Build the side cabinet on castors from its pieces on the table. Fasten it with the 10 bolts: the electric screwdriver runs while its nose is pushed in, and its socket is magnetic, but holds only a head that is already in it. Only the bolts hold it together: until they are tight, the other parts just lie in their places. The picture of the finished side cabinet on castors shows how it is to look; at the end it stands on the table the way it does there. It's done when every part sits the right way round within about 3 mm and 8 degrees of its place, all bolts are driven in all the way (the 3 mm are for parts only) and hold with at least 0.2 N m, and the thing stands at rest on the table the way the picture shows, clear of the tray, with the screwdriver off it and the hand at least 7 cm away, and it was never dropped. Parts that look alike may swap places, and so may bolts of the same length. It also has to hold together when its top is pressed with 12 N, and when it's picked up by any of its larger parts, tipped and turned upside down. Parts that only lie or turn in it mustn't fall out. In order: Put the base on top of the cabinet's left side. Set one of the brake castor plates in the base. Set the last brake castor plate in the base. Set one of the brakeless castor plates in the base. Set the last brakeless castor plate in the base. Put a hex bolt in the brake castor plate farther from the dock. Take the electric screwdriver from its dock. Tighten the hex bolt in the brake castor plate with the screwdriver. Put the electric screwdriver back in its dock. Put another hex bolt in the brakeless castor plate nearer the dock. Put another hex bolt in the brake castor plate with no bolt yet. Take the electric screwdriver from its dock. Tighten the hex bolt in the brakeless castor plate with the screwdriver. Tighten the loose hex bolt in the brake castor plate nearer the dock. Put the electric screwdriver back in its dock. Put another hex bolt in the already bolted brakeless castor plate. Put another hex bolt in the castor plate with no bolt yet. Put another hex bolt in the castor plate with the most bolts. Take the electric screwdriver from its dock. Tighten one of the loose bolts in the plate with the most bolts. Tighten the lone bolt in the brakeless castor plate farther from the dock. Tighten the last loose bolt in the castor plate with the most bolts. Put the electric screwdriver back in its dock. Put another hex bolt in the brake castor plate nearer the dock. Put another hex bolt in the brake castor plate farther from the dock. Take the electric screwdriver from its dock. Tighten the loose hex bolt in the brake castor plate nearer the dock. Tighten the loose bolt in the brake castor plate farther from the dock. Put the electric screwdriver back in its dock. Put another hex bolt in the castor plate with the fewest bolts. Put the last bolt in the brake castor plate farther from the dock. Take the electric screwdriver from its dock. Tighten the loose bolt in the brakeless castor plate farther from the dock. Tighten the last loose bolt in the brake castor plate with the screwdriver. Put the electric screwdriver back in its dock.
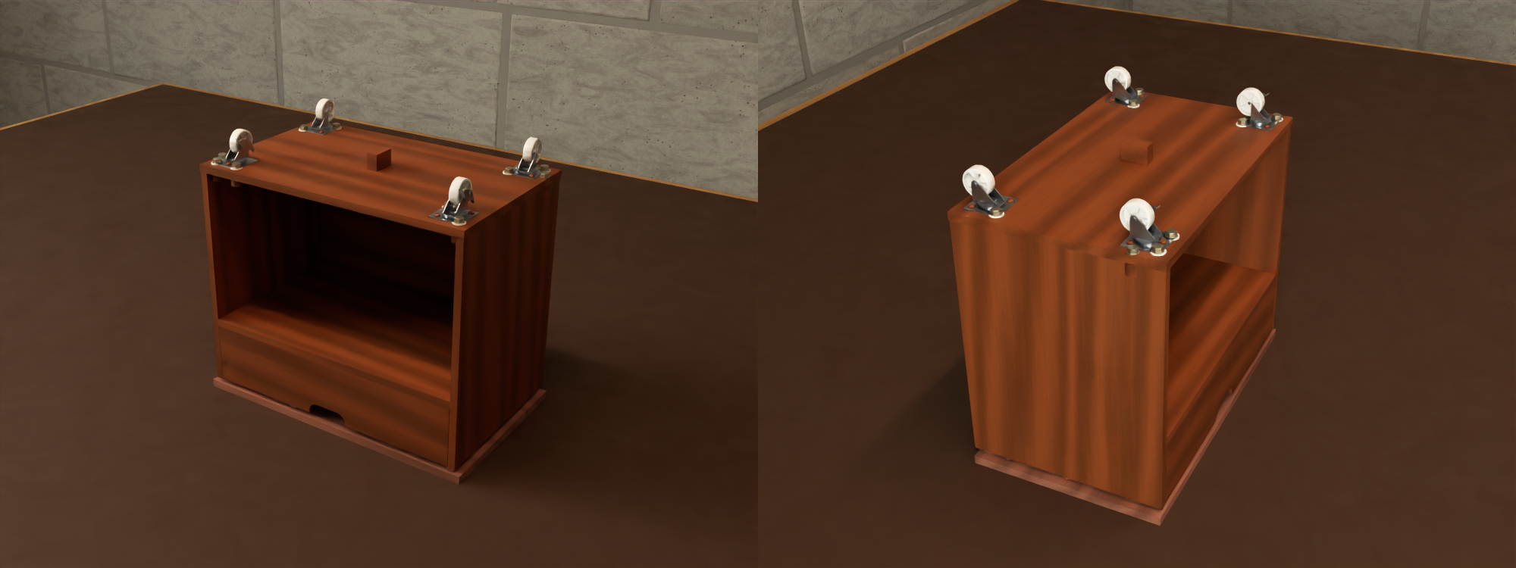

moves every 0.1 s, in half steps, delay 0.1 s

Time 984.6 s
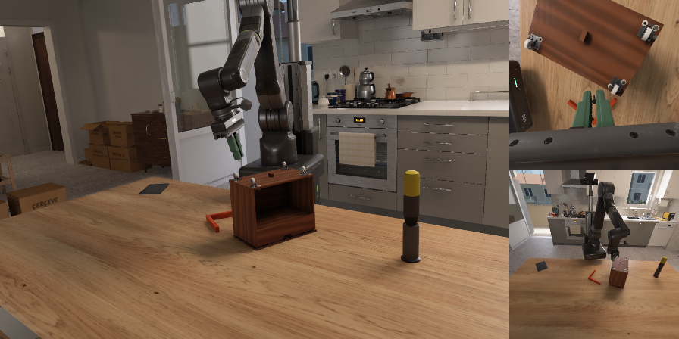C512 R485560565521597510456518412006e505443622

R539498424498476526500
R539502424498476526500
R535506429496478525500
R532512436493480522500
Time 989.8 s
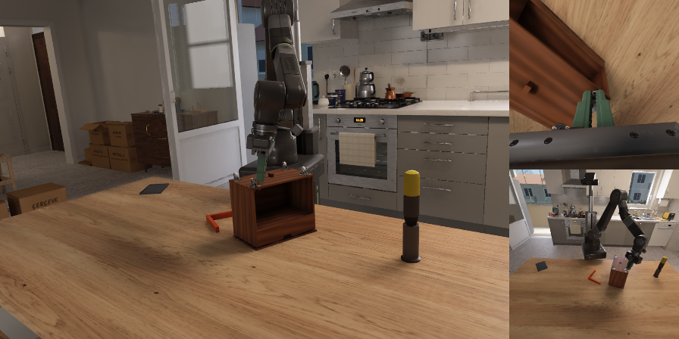C512 R499572538484599506481503402006e520453602

R500502503
R500502503
hold
R500500503
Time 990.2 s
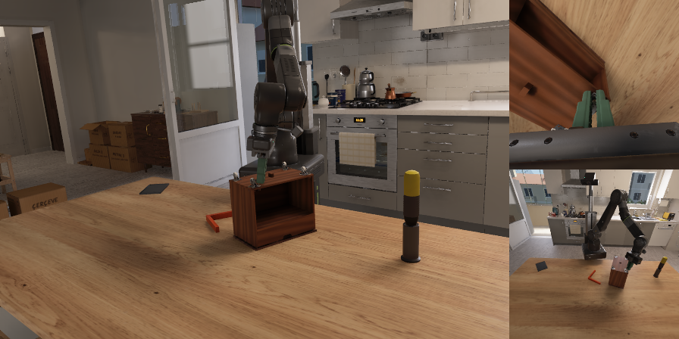C512 R499573538484599506481503402006e520454602

R500500503
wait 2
R499500502
R498502503
hold
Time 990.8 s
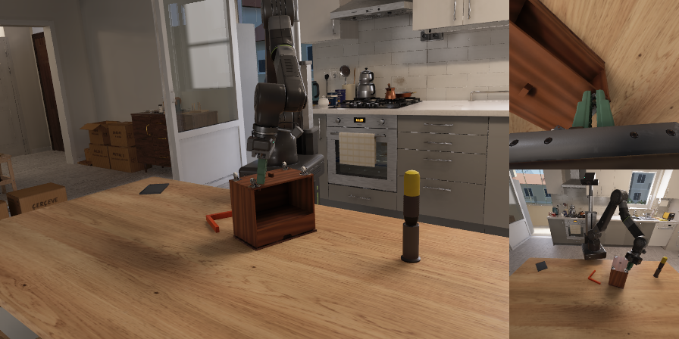C512 R499573538484599506481503402006e520454601

R500502503
R500502503
R500502503
R500502503
